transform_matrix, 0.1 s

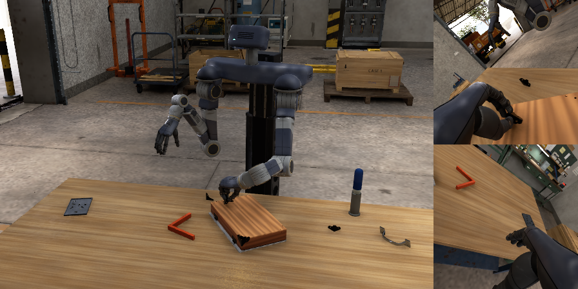R 321 -283 169, 0 0 -100, 100 0 0, 96, tips 15 -12 123, 21 106 124, 4 106 125, -13 107 122, -28 104 102. L 485 139 88, -6 -29 -96, 15 94 -29, 3, tips 15 -40 123, 24 -58 124, 7 -58 124, -10 -43 56, -22 -42 50. Base. Camera 1890 979 946, -79 -50 -35, -53 85 -1
right matrix: -0.003 1.000 -0.001 0.321 1.000 0.003 0.000 -0.283 0.000 -0.001 -1.000 0.169; gripper: 0.096; thumb: 0.015 -0.012 0.123; index: 0.021 0.106 0.124; middle: 0.004 0.106 0.125; ring: -0.013 0.107 0.122; little: -0.028 0.104 0.102
left matrix: -0.987 0.148 -0.063 0.485 0.160 0.944 -0.289 0.139 0.016 -0.295 -0.955 0.088; gripper: 0.003; thumb: 0.015 -0.040 0.123; index: 0.024 -0.058 0.124; middle: 0.007 -0.058 0.124; ring: -0.010 -0.043 0.056; little: -0.022 -0.042 0.050
base: 0.000 0.000 0.000

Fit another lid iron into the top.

left matrix: -0.987 0.148 -0.061 0.486 0.159 0.946 -0.281 0.138 0.016 -0.287 -0.958 0.088; gripper: 0.000; thumb: 0.015 -0.042 0.122; index: 0.023 -0.056 0.124; middle: 0.007 -0.057 0.123; ring: -0.010 -0.044 0.055; little: -0.021 -0.041 0.051
